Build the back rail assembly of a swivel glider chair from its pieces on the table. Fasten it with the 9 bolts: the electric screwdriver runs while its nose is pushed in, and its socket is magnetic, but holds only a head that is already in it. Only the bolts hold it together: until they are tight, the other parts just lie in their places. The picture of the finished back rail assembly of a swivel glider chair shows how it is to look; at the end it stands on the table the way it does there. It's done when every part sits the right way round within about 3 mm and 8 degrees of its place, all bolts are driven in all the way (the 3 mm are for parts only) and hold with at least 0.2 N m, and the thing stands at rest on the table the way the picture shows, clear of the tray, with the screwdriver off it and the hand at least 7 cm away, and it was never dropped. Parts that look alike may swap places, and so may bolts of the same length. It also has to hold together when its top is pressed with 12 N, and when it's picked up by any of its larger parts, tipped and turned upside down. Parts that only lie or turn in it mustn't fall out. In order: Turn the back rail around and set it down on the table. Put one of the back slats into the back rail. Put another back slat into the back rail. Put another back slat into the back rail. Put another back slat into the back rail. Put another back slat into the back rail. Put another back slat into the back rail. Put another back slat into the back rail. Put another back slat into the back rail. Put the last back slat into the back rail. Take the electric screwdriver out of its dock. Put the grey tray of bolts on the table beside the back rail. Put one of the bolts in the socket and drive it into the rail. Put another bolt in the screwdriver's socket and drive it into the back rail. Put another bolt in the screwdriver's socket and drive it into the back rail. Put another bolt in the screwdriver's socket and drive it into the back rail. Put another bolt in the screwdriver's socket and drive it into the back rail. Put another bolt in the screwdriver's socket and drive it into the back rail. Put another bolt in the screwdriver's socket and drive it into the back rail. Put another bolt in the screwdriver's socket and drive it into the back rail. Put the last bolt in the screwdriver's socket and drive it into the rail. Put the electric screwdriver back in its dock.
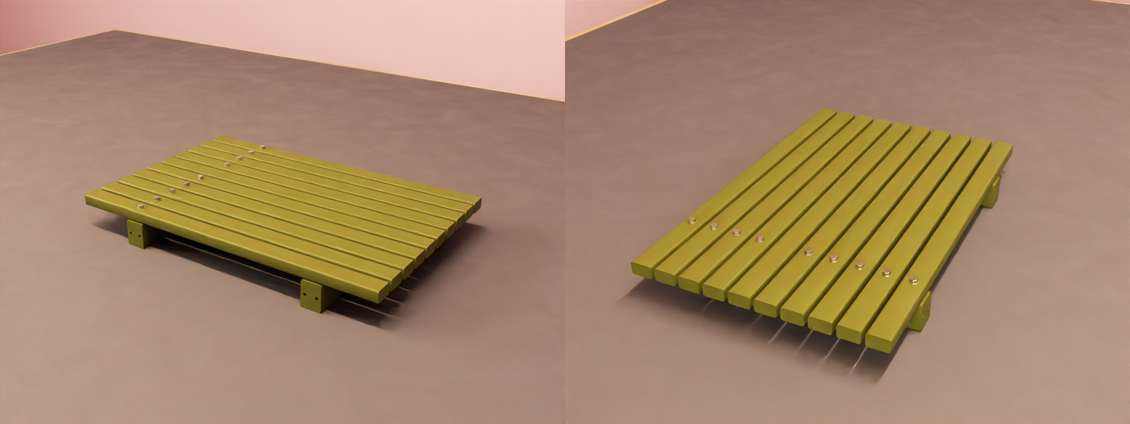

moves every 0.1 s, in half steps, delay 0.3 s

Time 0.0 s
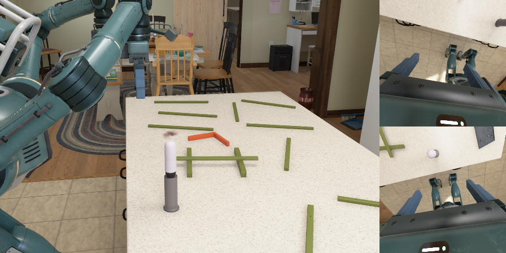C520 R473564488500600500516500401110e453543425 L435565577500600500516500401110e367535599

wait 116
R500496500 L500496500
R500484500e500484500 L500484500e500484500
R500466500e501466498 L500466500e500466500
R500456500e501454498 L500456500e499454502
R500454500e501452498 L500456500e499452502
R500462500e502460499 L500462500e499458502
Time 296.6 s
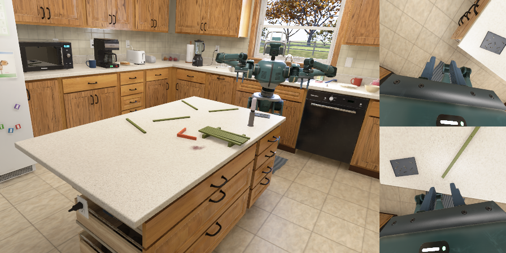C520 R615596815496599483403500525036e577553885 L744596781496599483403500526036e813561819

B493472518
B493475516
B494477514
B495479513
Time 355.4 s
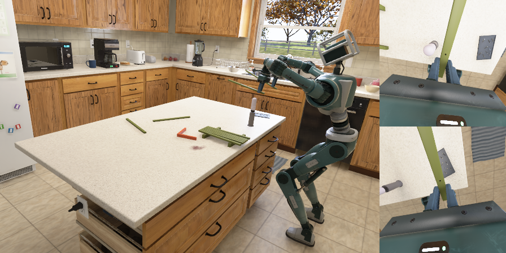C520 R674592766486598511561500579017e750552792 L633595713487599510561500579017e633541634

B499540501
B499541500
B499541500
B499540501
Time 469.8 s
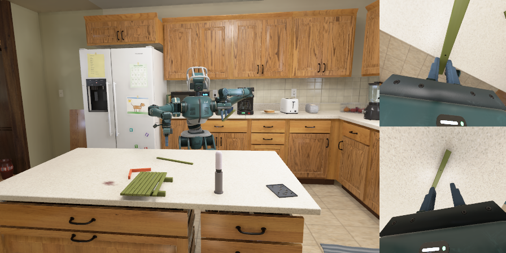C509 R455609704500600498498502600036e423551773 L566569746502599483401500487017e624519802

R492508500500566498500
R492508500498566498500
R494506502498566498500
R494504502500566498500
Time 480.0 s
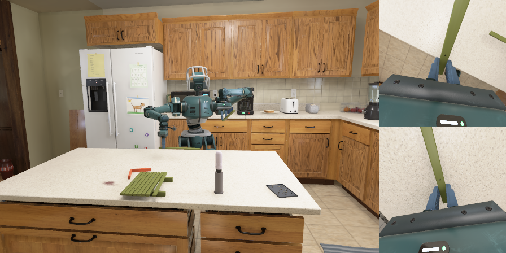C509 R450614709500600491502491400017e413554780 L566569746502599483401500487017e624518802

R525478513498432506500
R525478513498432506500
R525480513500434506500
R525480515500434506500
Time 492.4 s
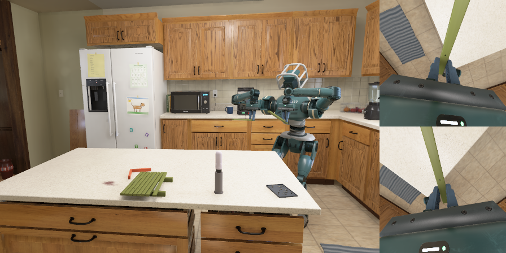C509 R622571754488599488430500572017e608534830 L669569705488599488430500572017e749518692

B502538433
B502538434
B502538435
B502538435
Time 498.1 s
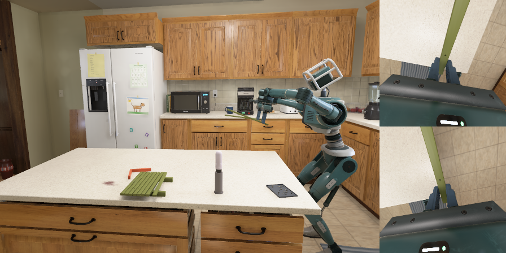C509 R638572762483599503514500599017e689534822 L628569695483599503514500599017e666518626

B499530500
B500531500
B500532500
B499534500
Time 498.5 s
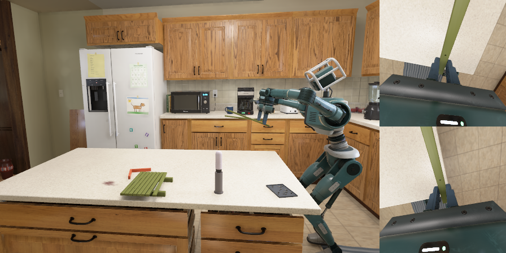C509 R636572750483599503514500599017e688534809 L626569682483599503514500599017e664518613

B499534500
B499534500
B500535500
B500536500
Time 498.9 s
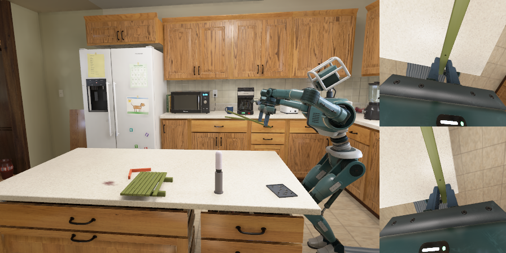C509 R634572735483599503514500599017e686534795 L624569668483599503514500599017e663518599

B499537500
B499537500
B499538500
B500538500
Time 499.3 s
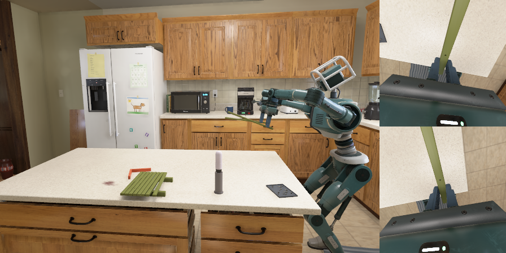C509 R632572720483599503514500599017e684534780 L622569652483599503514500599017e660518583

B500539500
B499540500
B499540500
B499540500
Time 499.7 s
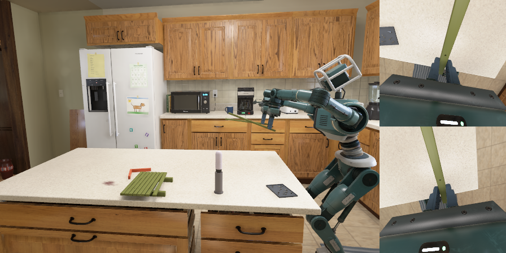C509 R630572703483599503514500599017e682534763 L620569636483599503514500599017e658518567

B500540500
B500540500
B499540500
B499541500
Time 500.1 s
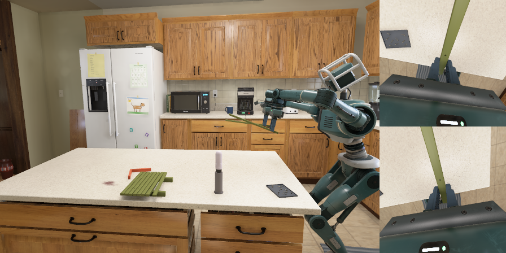C509 R628572685483599503514500599017e679534745 L618569618483599503514500599017e656518549

B499540500
B499540500
B499540500
B500540500
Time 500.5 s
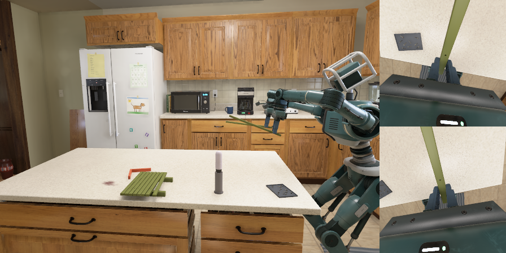C509 R625571667483599503514500599017e677534727 L615569600483599503514500599017e654518531

B500540500
B499540500
B499539500
B499539500
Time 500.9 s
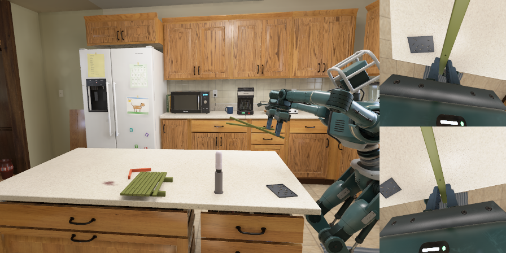C509 R623571649483599503514500599017e675534710 L613569582483599503514500599017e651518514

B500539500
B500538500
B499538500
B499538500
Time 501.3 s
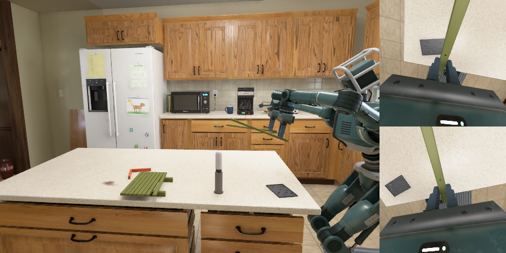C509 R621571632483599503514500599017e672534692 L611569565483599503514500599017e649518496

B499537500
B500536500
B500535500
B499535500
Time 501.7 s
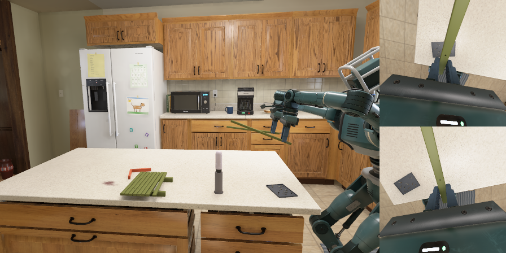C509 R619571615483599503514500599017e670534675 L609569548483599503514500599017e647518479

B499534500
B499533500
B500532500
B500531500
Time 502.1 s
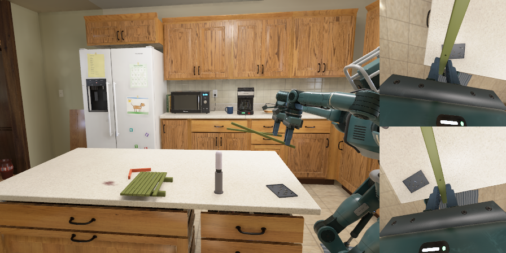C509 R616572600483599503514500599017e668534660 L607569532483599503514500599017e645518464

B500530500
B499530500
B499529500
B499527500
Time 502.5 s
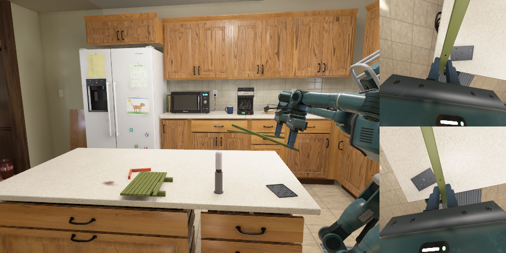C509 R614572586483599503514500599017e666534645 L605569518483599503514500599017e643518449

B500526500
B500525500
B500524500
B499523500
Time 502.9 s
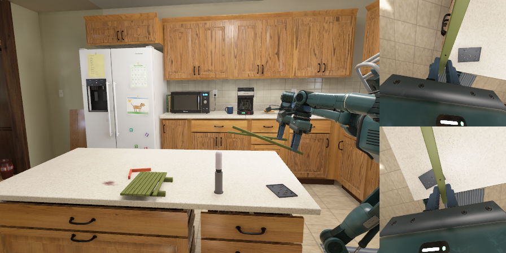C509 R613571573483599503514500599017e665534632 L603569506483599503514500599017e642518436

B499522500
B500520500
B500519500
B500518500
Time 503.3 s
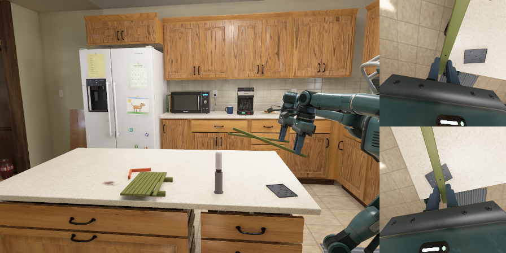C509 R612572563483599503514500599017e663534622 L602569495483599503514500599017e640518426

B500516500
B500515500
B499514500
B499513500
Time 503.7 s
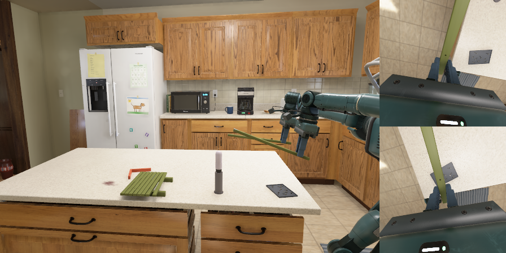C509 R610571554483599503514500599017e662534613 L601569487483599503514500599017e639518417

B500511500
B500510500
B500508500
B500507500
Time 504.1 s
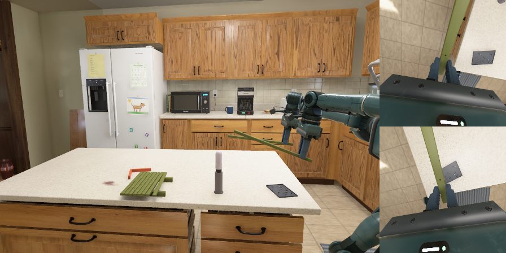C509 R610571548483599503514500599017e661534607 L600569481483599503514500599017e638518411

B500505500
B500504500
hold
hold
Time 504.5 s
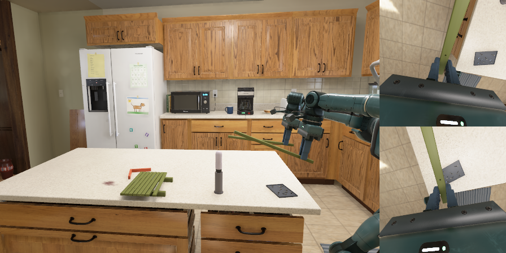C509 R609571545483599503514500599017e661534603 L600569478483599503514500599017e638518407

B500501498
B500504494
B500507489
B500509485
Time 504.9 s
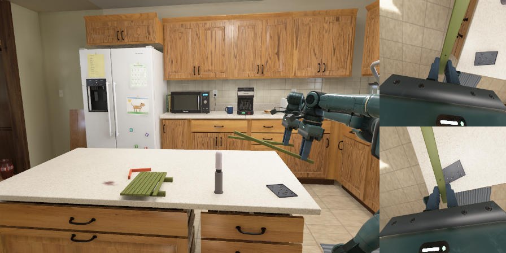C509 R609572544483599503514500599017e661534602 L599569477483599503514500599017e638518406

B500511481
B500514476
B501516472
B501519468
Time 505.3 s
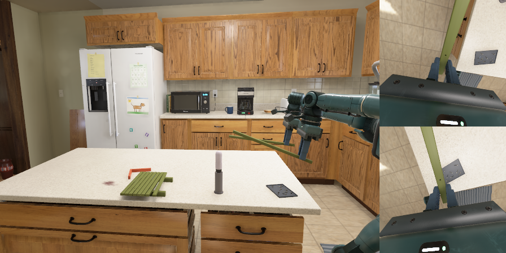C509 R611572545483599503518500598017e664534601 L598569478483599503518500598017e634518406

B501521464
B501523460
B501525457
B501527453
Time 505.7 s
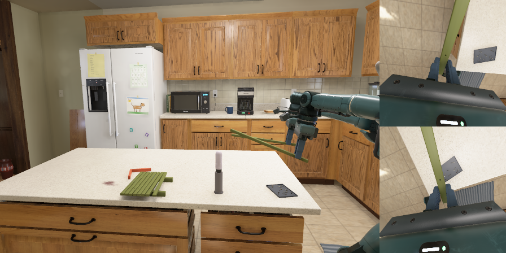C509 R614572548484599505527500596017e672534599 L596569482484599505527500596017e626518407

B501528450
B501530447
B502532444
B502534441
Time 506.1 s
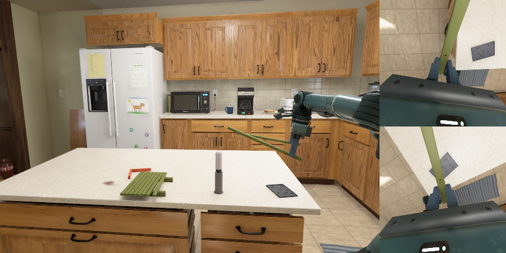C509 R621571551484599507540500592017e684534594 L593569489484599507540500592017e613518410

B502535439
B502536438
B502537435
B502537435
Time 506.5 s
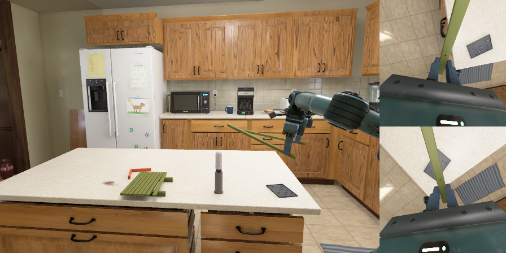C509 R629572554486599510555500583017e699534585 L591569497486599510555500583017e597518416

B502538434
B502539433
B503539432
B503539433
